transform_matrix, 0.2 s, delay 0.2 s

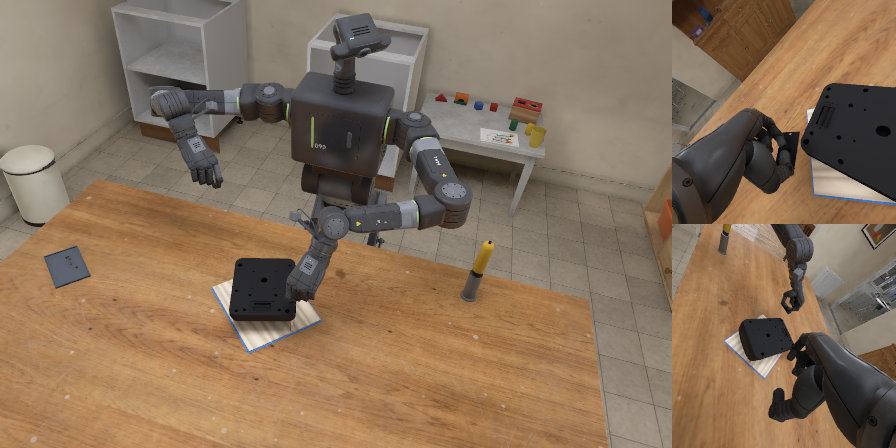R 379 -270 294, 0 0 -100, 50 87 0, 31, tips 16 16 107, 16 78 108, 6 44 74, -10 40 66, -22 39 60. L 551 58 143, -9 -3 -100, -95 31 7, 0, tips 18 -36 106, 19 -54 108, 7 -45 63, -10 -43 56, -22 -42 51. Base. Camera 1379 324 1126, -75 -17 -65, -28 96 7
right matrix: -0.865 0.501 0.001 0.379 0.501 0.865 0.002 -0.270 0.000 0.002 -1.000 0.294; gripper: 0.031; thumb: 0.016 0.016 0.107; index: 0.016 0.078 0.108; middle: 0.006 0.044 0.074; ring: -0.010 0.040 0.066; little: -0.022 0.039 0.060
left matrix: -0.304 -0.949 -0.087 0.551 -0.951 0.308 -0.035 0.058 0.060 0.072 -0.996 0.143; gripper: 0.000; thumb: 0.018 -0.036 0.106; index: 0.019 -0.054 0.108; middle: 0.007 -0.045 0.063; ring: -0.010 -0.043 0.056; little: -0.022 -0.042 0.051
base: 0.000 0.000 0.000

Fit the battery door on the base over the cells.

right matrix: -0.865 0.501 0.002 0.379 0.501 0.865 0.000 -0.270 -0.001 0.001 -1.000 0.294; middle: 0.006 0.044 0.073; little: -0.021 0.039 0.060
left matrix: -0.550 -0.834 0.050 0.569 -0.835 0.547 -0.066 -0.022 0.028 -0.077 -0.997 0.126; thumb: 0.018 -0.040 0.105; index: 0.019 -0.050 0.105; middle: 0.007 -0.044 0.063; ring: -0.011 -0.043 0.056; little: -0.021 -0.042 0.051
